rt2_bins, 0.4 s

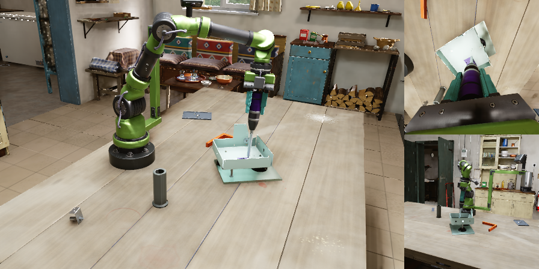R 419 118 997, 0 -12 -99, 96 28 -3, 37. Camera 668 -895 1361, -36 84 -41, 91 41 4

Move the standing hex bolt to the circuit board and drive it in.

0 128 115 128 148 127 128 181
